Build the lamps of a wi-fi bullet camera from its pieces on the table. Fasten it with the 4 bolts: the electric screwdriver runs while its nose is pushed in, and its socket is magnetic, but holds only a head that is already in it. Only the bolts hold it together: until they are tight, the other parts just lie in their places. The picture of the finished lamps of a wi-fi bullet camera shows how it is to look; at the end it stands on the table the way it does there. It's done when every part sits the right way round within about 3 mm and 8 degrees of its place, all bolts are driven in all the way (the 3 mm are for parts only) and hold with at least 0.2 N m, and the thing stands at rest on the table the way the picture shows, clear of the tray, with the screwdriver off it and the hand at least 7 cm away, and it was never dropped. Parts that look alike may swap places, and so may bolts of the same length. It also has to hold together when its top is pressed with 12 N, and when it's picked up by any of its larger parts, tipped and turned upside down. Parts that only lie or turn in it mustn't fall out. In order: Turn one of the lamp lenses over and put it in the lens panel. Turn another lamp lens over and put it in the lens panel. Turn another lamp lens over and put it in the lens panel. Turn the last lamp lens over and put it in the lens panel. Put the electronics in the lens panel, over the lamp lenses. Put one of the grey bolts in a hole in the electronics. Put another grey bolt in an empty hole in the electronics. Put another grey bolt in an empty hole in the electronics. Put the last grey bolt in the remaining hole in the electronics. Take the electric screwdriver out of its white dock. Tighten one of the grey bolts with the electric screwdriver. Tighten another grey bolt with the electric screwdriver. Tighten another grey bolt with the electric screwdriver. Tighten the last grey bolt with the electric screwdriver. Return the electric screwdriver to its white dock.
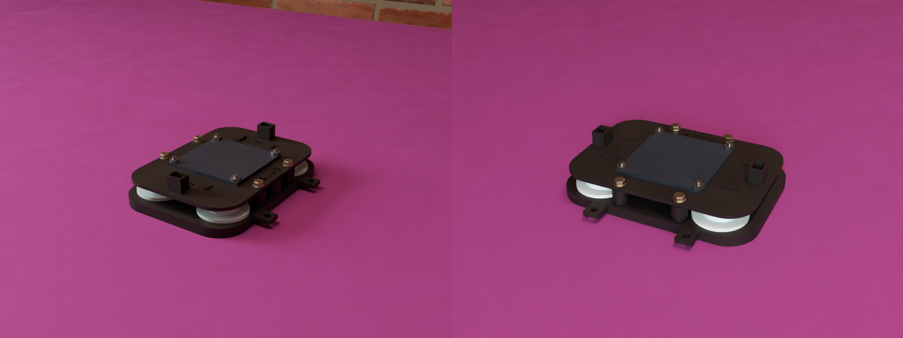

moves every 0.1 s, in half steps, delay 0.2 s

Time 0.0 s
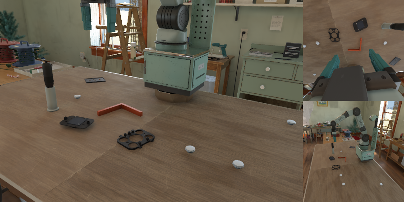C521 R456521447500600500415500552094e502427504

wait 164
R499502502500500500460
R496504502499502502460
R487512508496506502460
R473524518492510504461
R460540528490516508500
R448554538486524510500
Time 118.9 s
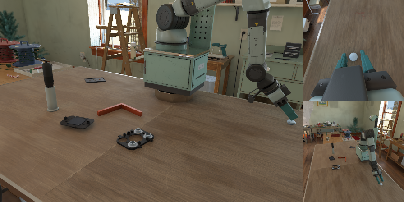C521 R643598455568571480471500404043e580478467

R500502500500500500500
hold
hold
hold
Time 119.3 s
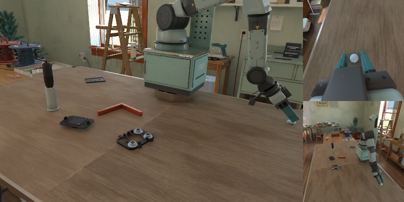C521 R643599455568571480472500404043e580479467

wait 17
R500502500
R500506500
R499514502
R499522502
R500522500
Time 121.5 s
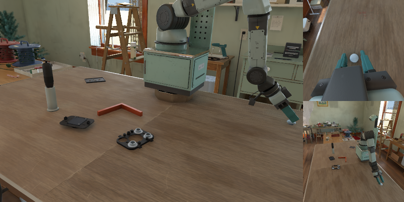C521 R643600455568571480472500404043e580480466

R501516498
hold
R500502500
R500500500500500500482
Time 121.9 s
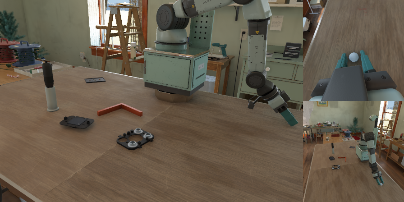C521 R643604455568571480472500404043e581484466

hold
hold
hold
hold
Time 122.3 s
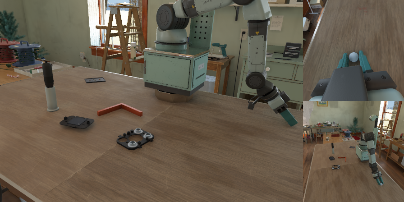C521 R643604455568571480472500404031e581484466

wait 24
R500496500
R500488500
R489474498502502504500
R474456492503504509500
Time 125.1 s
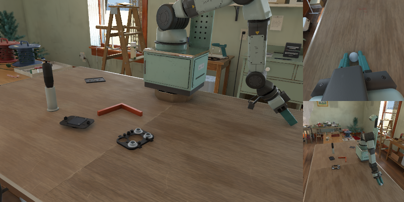C521 R643603455568571480472500404031e581483466

R450452486505506518500
R424458481508508524500
R407476477510510528500
R395490471512512532500
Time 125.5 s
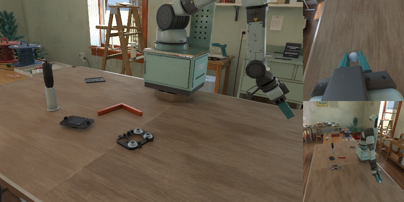C521 R630593452557580480467500406031e575470468

R392500471514514533500
R388502469513514535500
R389502472516514534500
R390500470516512534500
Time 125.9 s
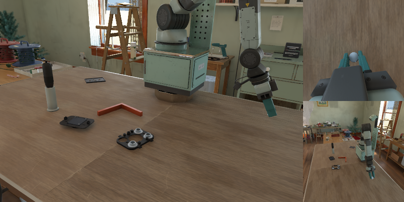C521 R611593447538591483459500409031e566461468

R393500472517512533500
R392502474517514533500
R391502473517514533500
R393502472518512531500
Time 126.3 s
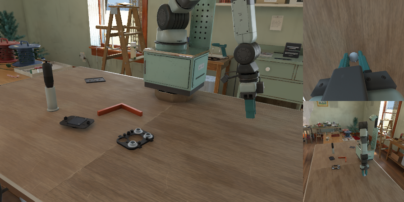C521 R585593440511599494449500414031e558458465

R393502470521512530500
R388502469521514530500
R392502471521514530500
R392500474521512530500
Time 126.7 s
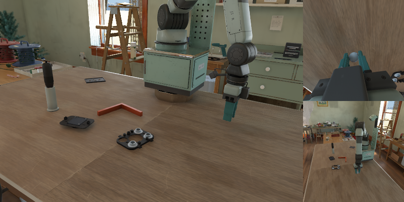C521 R565593435492599506442501418031e550461460

R392500474522512529500
R390500470522514529500
R392504471524514528500
R395512473523512527500
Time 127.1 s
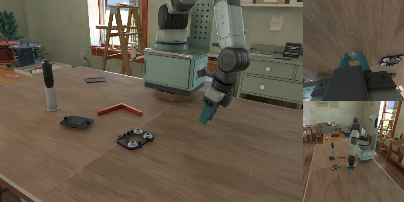C521 R540593429472592526434500425031e545467454

R400528477522510524500
R418544482518508519500
R440546486513506513500
R465534491506504509500
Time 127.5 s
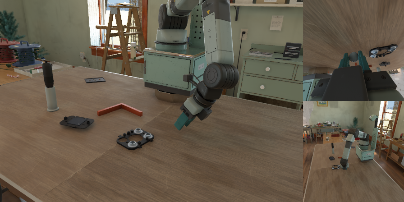C521 R522598425461583540429501430031e540482447

R486516496502502504500
R497506498
hold
hold
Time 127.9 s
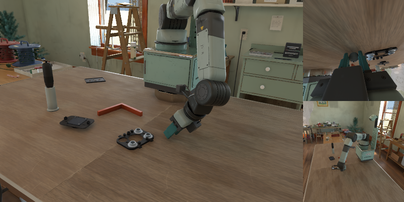C521 R518603424459580544427500431031e538488444

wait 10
R500502500
R502506501
R502508501
R500506500
R501504498498500499500
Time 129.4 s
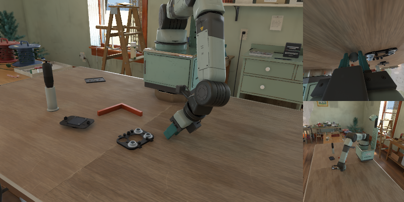C521 R518603424459580544427500431031e539489444

R502504497493500496500
R503504495488500489500
R507502493482500483500
R508502491478500478500
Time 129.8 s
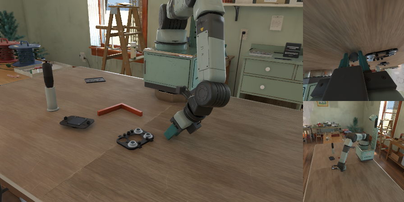C521 R518604423460582542427500431031e538487445

R508504491477500477500
R507504493478500478500
R507504493480500479500
R507506493478500478500
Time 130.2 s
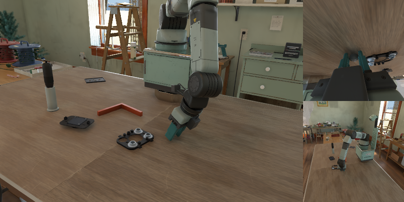C521 R520604422474593527428500431031e532479447

R504508493478500478500
R503508495478500478500
R502506497478500478500
R502506497481500482500
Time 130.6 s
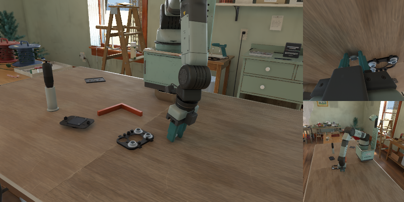C521 R521605420487598514428500431031e524474448

R501504498486500486500
R501502498489500491514
R500502500494500494504
hold
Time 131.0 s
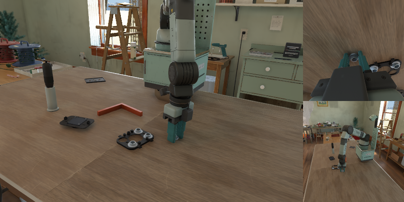C521 R522605420499600500428500431031e517471450

hold
R501498498
R501490498
R501486498
